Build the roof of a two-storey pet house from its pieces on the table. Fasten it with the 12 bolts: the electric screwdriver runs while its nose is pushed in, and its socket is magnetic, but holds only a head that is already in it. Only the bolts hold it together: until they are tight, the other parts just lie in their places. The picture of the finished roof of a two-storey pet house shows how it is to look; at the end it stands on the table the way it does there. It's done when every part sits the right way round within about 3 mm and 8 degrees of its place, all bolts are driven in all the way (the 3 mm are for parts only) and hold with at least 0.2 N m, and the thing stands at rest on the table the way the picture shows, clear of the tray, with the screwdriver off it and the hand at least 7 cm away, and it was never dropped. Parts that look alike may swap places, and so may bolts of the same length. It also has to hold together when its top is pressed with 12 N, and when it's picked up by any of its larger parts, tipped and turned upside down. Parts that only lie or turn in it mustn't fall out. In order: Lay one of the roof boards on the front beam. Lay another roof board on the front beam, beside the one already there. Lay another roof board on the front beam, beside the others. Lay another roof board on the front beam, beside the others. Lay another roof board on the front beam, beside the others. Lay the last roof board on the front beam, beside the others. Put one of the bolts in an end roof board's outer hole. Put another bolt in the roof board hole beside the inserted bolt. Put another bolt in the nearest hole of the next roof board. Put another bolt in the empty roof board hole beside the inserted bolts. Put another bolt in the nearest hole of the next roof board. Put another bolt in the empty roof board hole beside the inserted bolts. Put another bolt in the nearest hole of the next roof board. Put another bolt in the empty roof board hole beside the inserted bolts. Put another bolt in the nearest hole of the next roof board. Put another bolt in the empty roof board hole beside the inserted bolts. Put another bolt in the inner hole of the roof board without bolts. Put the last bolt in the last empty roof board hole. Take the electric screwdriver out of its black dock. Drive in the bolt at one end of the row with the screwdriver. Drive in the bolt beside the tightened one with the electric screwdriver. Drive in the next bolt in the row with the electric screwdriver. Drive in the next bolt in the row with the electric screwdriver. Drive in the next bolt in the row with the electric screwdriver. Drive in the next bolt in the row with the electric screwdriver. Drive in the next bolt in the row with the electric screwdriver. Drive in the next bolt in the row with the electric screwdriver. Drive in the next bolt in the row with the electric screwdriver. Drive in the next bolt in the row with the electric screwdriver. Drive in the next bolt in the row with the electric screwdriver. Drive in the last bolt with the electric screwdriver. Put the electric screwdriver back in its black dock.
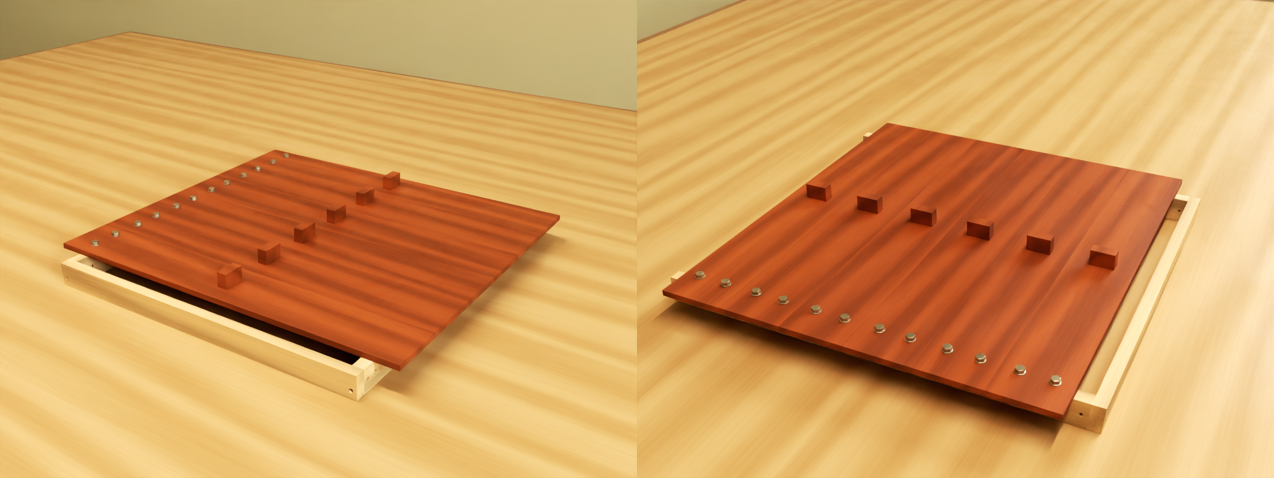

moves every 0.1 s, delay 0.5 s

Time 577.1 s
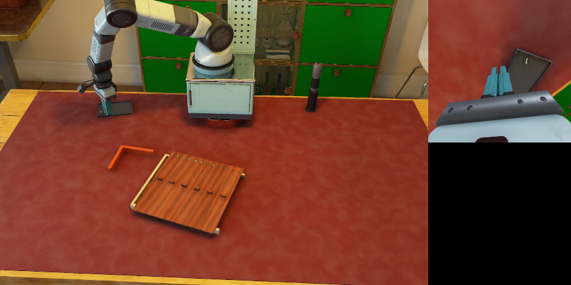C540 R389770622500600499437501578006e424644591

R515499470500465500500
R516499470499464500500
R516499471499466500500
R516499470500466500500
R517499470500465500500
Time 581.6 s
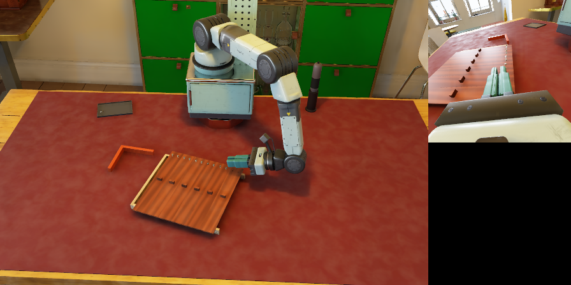C540 R512763537405522520521500598006e548674552

hold
hold
hold
hold
hold
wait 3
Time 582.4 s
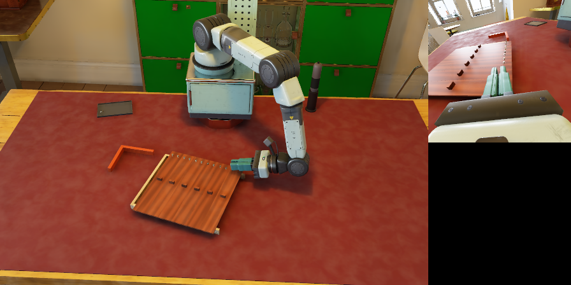C540 R513766537404522520520501598006e550679553

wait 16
R500502501
R500503501
R500503500
R500503500e497503498
R500503501
R499502501
R499502500
R499502500
R500502500
R500502500
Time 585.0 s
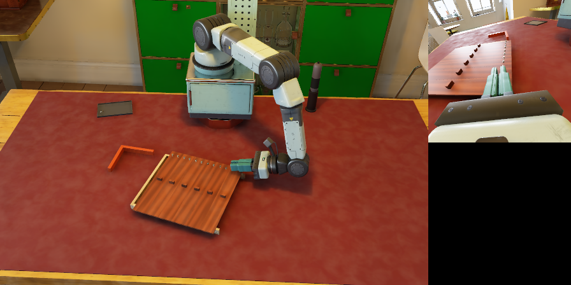C540 R513767537404522520520501598006e549680553

hold
hold
hold
R500500500
hold
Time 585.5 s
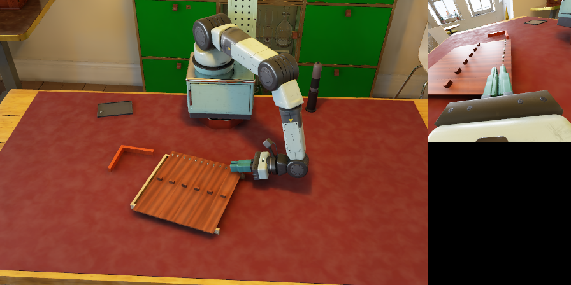C540 R513768538404522520520501598006e549681552

hold
hold
hold
hold
hold
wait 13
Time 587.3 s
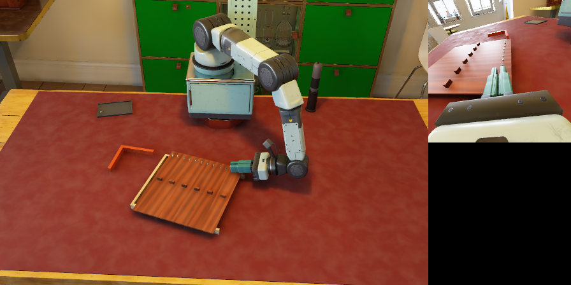C540 R513769538404522520520501598006e549681552

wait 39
R500501500
R500502499
hold
R499500500501500500514
R500500500500500500506
R500500500
R500500500500500500500
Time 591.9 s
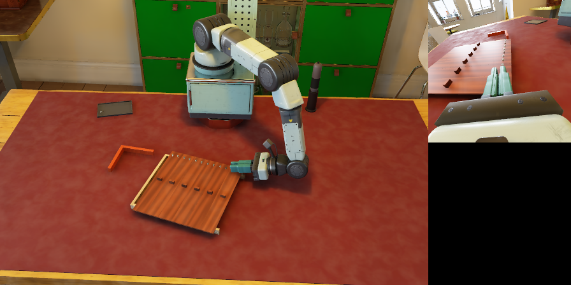C540 R513769538404522520520501598006e549681552

hold
hold
R500500500500500500514
R499494500
R497486501
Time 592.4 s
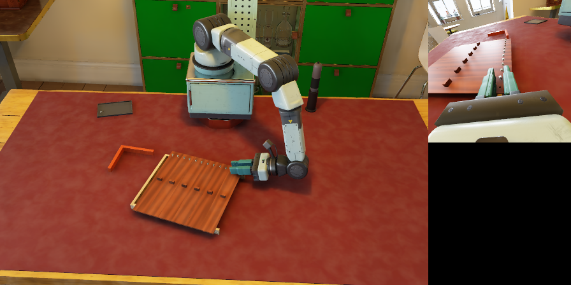C540 R513769537404522520520500598020e549682552

R486482503500502499500
R472483505500504498500
R461487509499507497500
R455492514498511495500
R452496518497517492500
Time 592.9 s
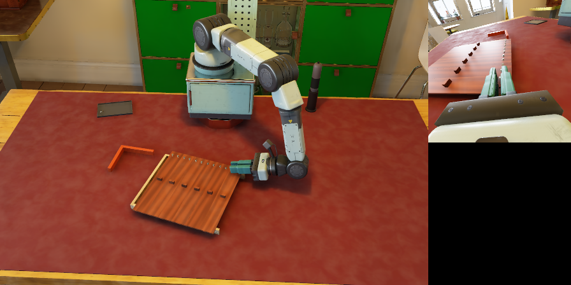C540 R513768537404522520520500598013e549681552

R451499519495522490500
R452501520493525489500
R454503522492527488500
R454503523491528489500
R454503524490528490500
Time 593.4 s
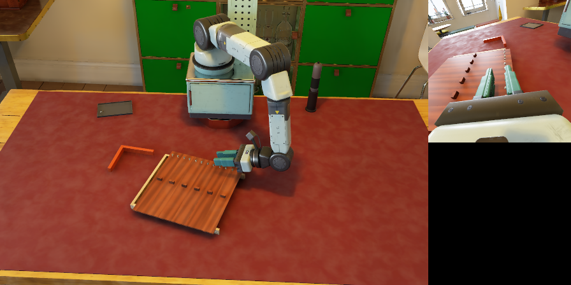C540 R500761540407525527528500596026e540668548

R456503525489528491500
R459502525488527492500
R458502527487528493500
R459503527486528495500
R460503527486528496500
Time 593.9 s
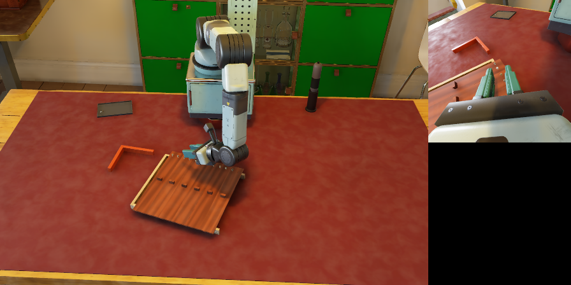C540 R472761552436548560569501572026e510656542

R461502526486527498500
R461502527486527499500
R463501527486527501500
R462500530486528502500
R462501533486528504500
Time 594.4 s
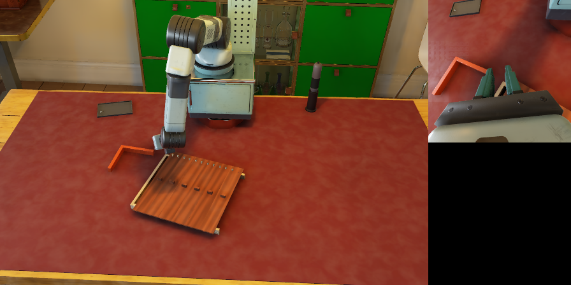C540 R451763564475568569594501533026e475645548

R462502535487528505500
R464502535487527506500
R464501537488527508500
R465501537489527509500
R465501539490528510500
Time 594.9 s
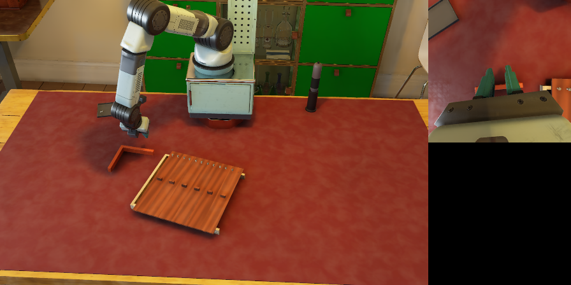C540 R430764578508584553598501482026e448638567

R465501540491528511500
R466502540492525512500
R467502543494523511500
R470504543496519509500
R473507542497514507500
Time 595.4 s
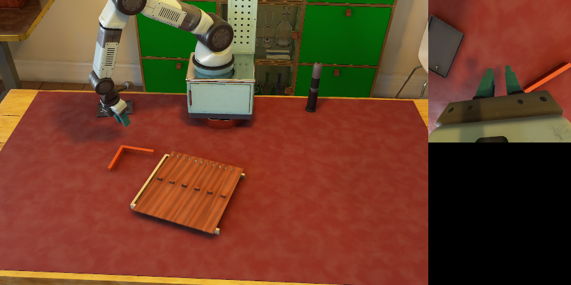C540 R408764599518596521573501432026e430633594

R477510537499509505500
R481512531500505503500
R488513518500502501500
R495514509
R499510503
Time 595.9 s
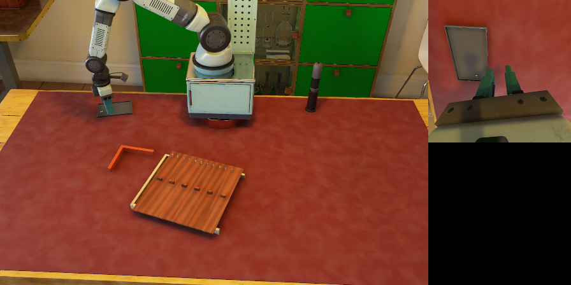C540 R392765619505600503539501408026e422633618

R500504501500500501500
hold
hold
hold
hold
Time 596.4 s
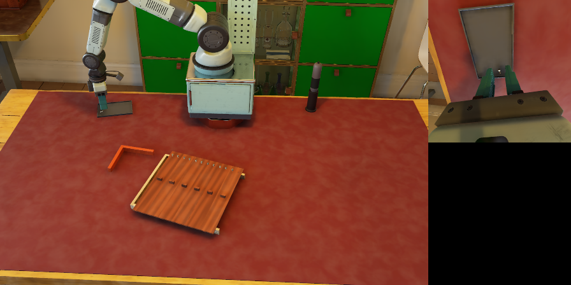C540 R382771634500600501527501404026e417640629

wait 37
R500500500500500500484
R500501500
hold
R500503500500499499500
R500506501500497499500
R501508501500496500500
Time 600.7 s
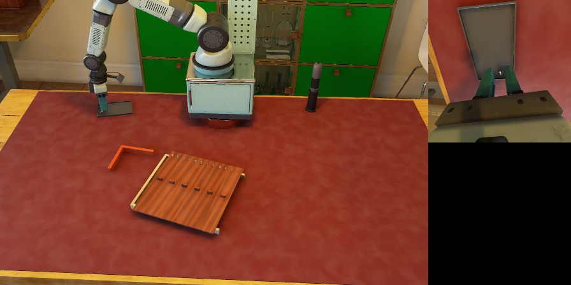C540 R382773635499600501527501404026e417640629

R501508501500497500500
R501507500500498500500
R500507500
R500505500
R500503500
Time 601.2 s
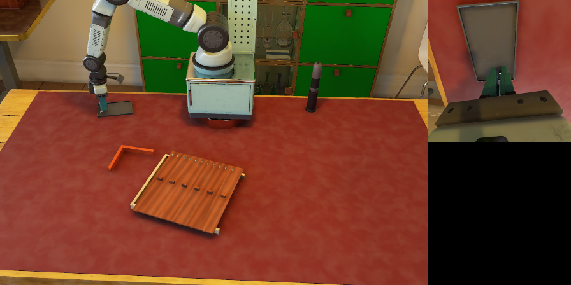C540 R382775635500600501530501404010e416642630

hold
R500501500500500500490
hold
hold
hold
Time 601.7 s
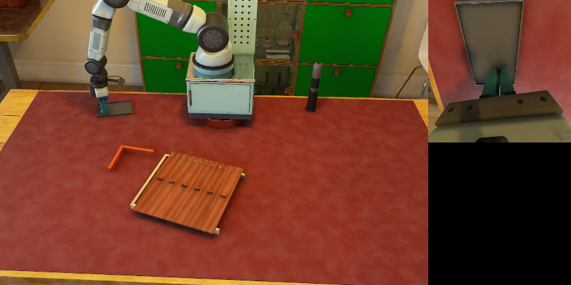C540 R382778635499600501532501405010e415644630

hold
hold
hold
hold
hold
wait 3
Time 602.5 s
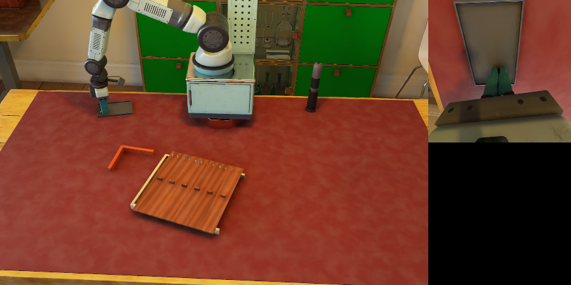C540 R382778635499600501532501405006e415645630

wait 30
R500497499
R501489498
R505482493500499499500
R513482480501497497500
R521485468502494494500
R529488460504490490500
R533491458507486486500
R534493457509481484500
R535495457511477483500e511507446
R534496460513475484500
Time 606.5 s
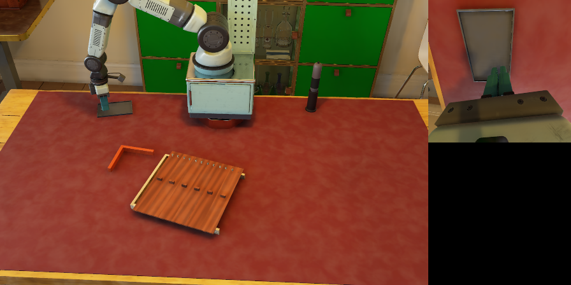C540 R385772631501600502534501406006e418639627

R535496462514474485500
R535496464515473486500
R536495465516473488500
R536494465518473490500
R538494465519473492500
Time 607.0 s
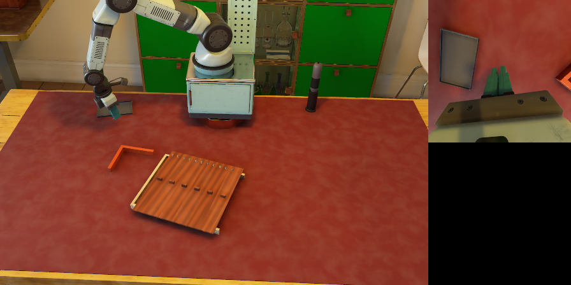C540 R402767609522596518560501420006e424637601

R537494467519474494500
R538494468520473495500
R537494469520473497500
R538493470520473500500
R539492470520473502500
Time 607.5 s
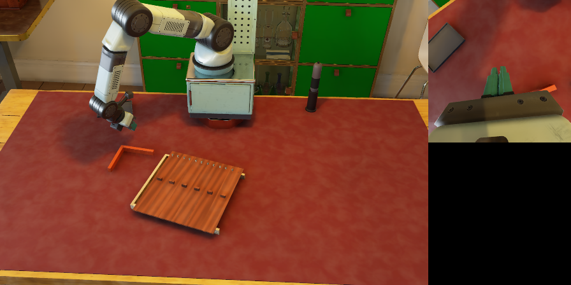C540 R422765589524578557591501459006e438645571

R539493471519474504500
R541495472517473505500
R542496473514473505500
R542497473509473504500
R542498474505474503500
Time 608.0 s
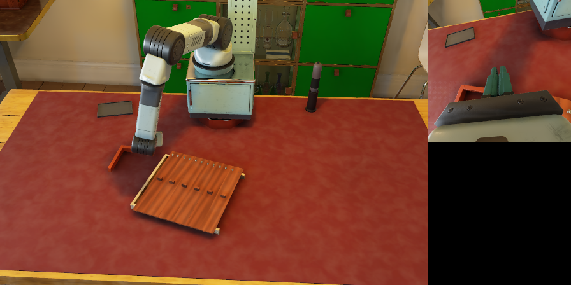C540 R442761572492550586600501509006e465657547

R546499473502473502500
R547499474500473501500e553500508
R549500475500472500500
R549500476500473499500
R549501478500477500500
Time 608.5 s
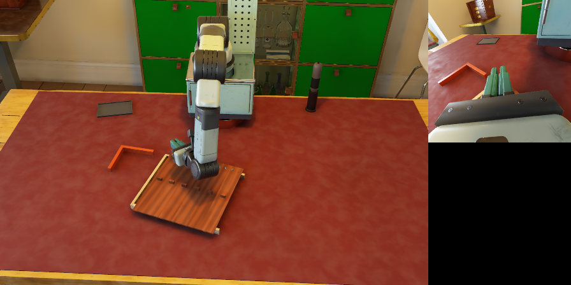C540 R464759558446524581583500555006e499668538

R551501479500480500500
R549504482500484500500
R544506486500489500500
R537510490500493500500
R527513494500496500500
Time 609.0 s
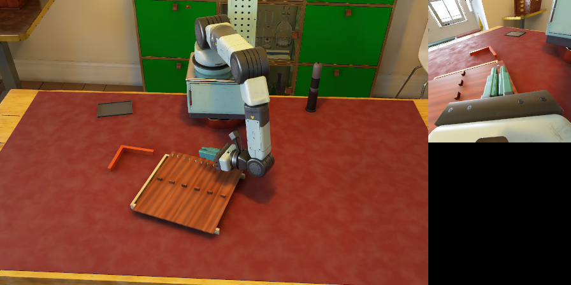C540 R489758545414522545546500589006e528669543

R515514496
R507512498
hold
R500502500
hold
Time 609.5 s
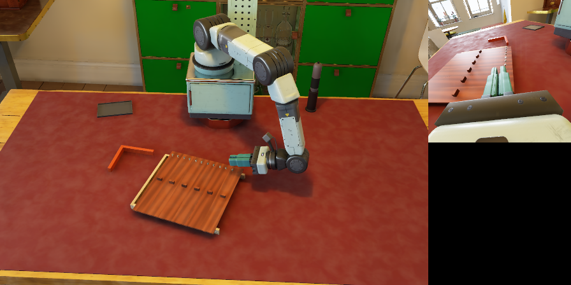C540 R514761536405522521522500598006e545675550

hold
hold
hold
hold
hold
hold
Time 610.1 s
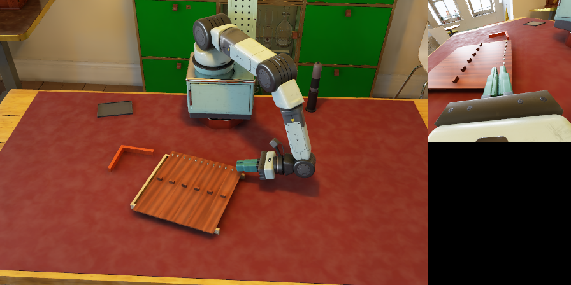C540 R518766535404522520521500598006e548681551

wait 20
R500501500
R500503500
R500504500
R500504500
R500503500
R500502500
R500502500
R500502500
R500503500
hold
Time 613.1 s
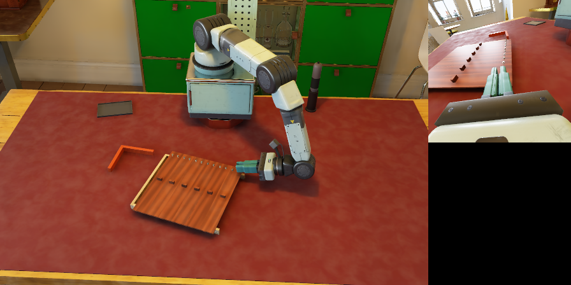C540 R518767535404522520521500598006e548682551

R500503500
hold
hold
hold
hold
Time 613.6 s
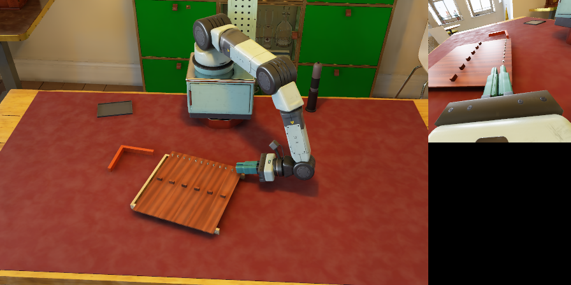C540 R518768535404521520521500598006e548684551

hold
R500502501
R500500501
R501499501
R500499500
R500501500
hold
R500502499
R500502499
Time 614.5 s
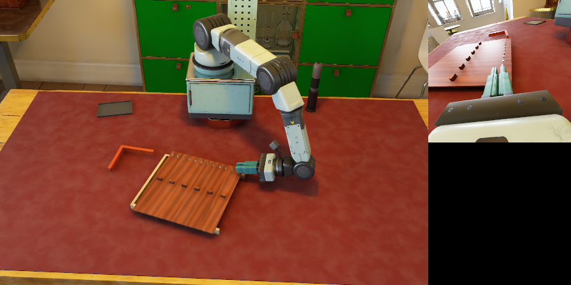C540 R518768536404521520521500598006e548683551

hold
R500501500
hold
hold
hold
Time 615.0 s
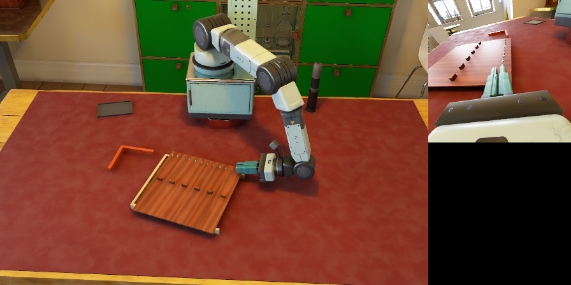C540 R518768535404522520521500598006e548684551

hold
hold
hold
hold
hold
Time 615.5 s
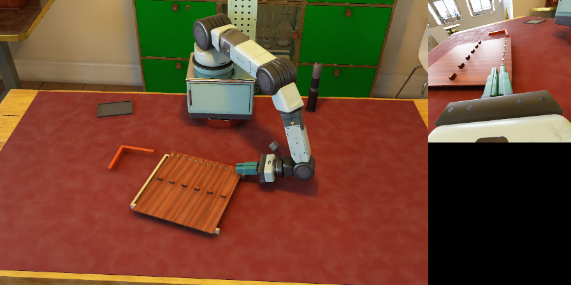C540 R518769535404522520521500598006e548684551

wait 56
R500501500
R500502500
hold
R500500500500500500514
R500500500500500500506
hold
hold
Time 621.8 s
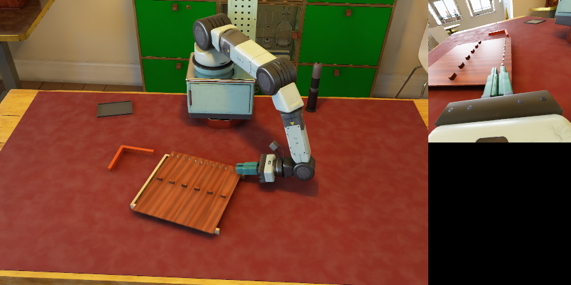C540 R518769535404522520521500598006e548684551

hold
hold
R501494500500500500540
R501484500500500500540
R504471503500500500540
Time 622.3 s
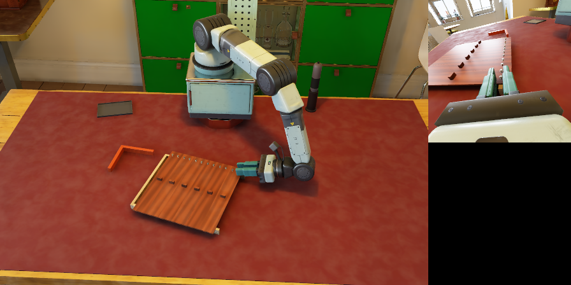C540 R518769535404522520521500598013e548685551

R508459509500499500536e500460504
R514455516
R519458523500498500500
R523463530500497500500
R526467535500497500500
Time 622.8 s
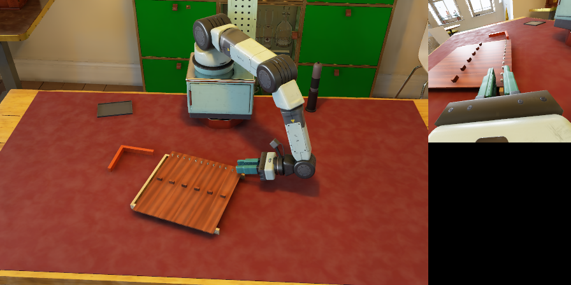C540 R519765536404522520521500598028e548682552

R528471537500497500500
R529474538500497500500
R530477539500497497500
R530480540500496493500
R530483539499496487500
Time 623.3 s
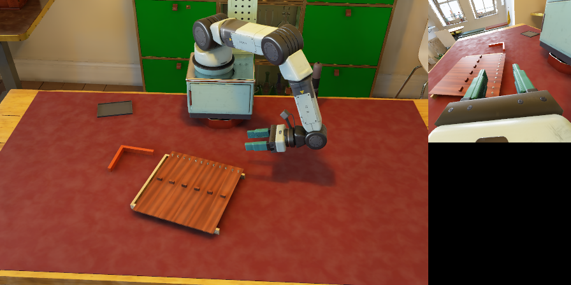C540 R528743547404522516516500599056e551660557

R532484539498497481500
R533485539498497477500
R534485541498497475500
R533486540499497475500
R534486540500497475500
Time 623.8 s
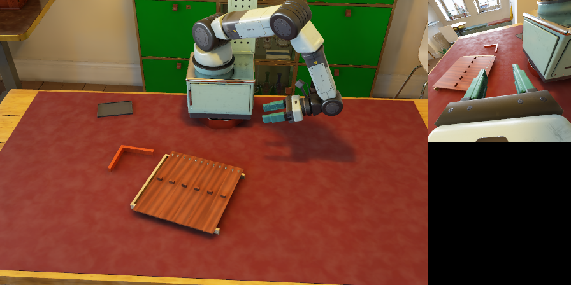C540 R542731566404527509510500600056e558645570

R535486540500497476500
R536487542500496476500
R537488543500496475500
R538489543501497475500
R539489544501497475500
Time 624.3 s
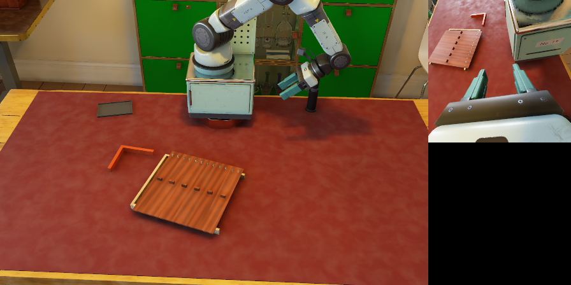C540 R559723588423563502503501600056e552623586

R538491544501497475500
R537493544502497476500
R537495543502497479500
R532499537501498485500
R525505530501499490500
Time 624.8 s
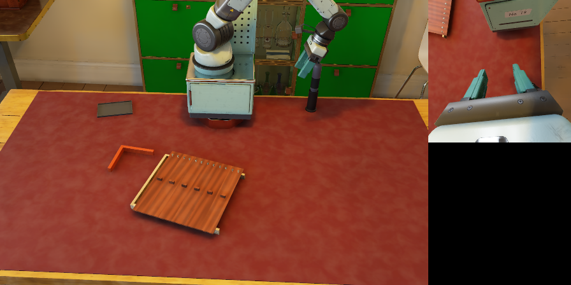C540 R580715613462593498496501600056e543609600

R517510521
R510512510501500498500
R504511504
R501506500500500499500
hold
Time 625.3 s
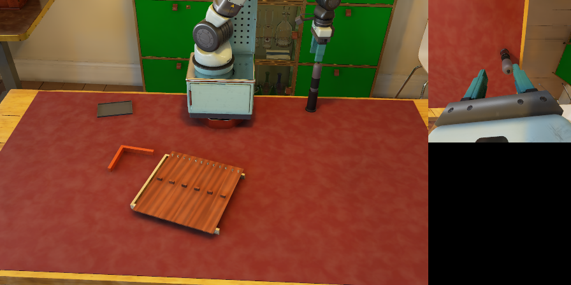C540 R598713635497600499491501600056e539604611

hold
hold
hold
hold
hold
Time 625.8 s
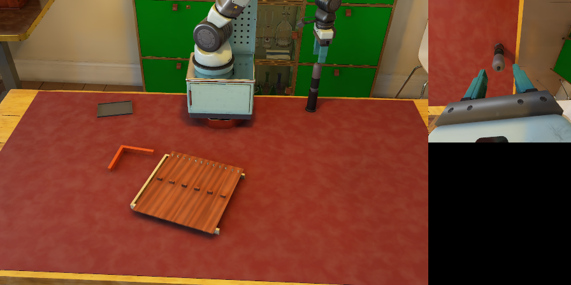C540 R602717639501600500491500600056e545607613

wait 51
R500500500500500500494
R499505500
R499511500
R499520499e512509495
R498527499
R499533500
R500533500
R500530500
R500524500
R500517500
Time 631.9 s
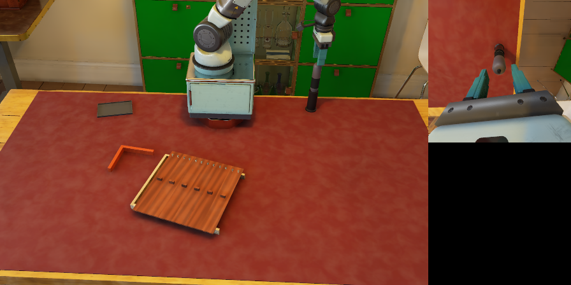C540 R602722639501600500491500600050e547608612

R500510500
hold
R500501500
R500500499500500500460
R500500499500500500460
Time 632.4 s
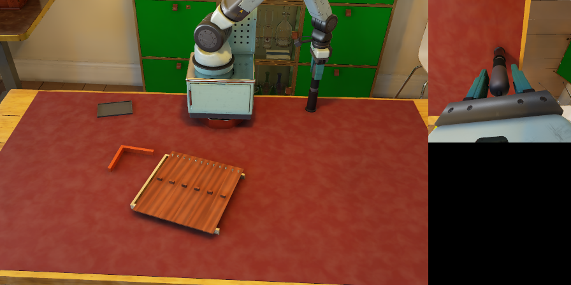C540 R601738639500600500491500600050e557616612

R500500500500500500460
R500500500500500500460
hold
hold
hold
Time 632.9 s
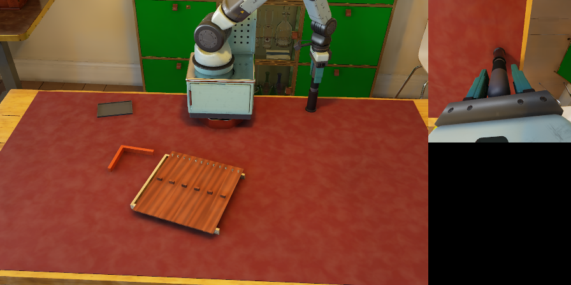C540 R601741639501600500491500600050e559617613

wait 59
R500495500
R500485500
R500472500
R500457500
R500452499
R501454500
R501464497
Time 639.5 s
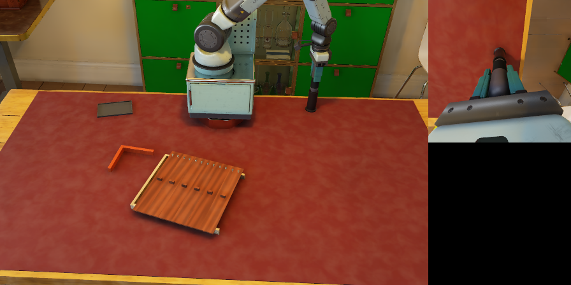C540 R601740639500600500491500600034e559617612

R500472490
R497481479500501500500
R493487464500503500500
R490491453500505500500
R489495448500508500500
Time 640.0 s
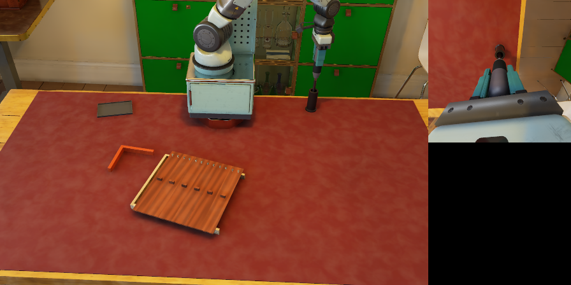C540 R601720639501600500491500600034e546607611

R488498448500510500500
R486499447499513500500
R484500448499515500500
R483501449500516500500
R482501450500516500500
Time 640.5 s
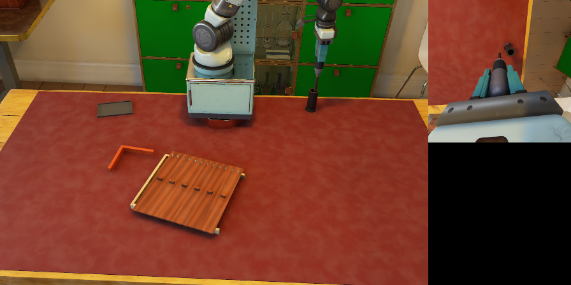C540 R599710624501600500495500600034e535603608

R479501450500516500500
R475501451500516500500
R473502455500516501500
R470502456499517501500
R468502458499517500500
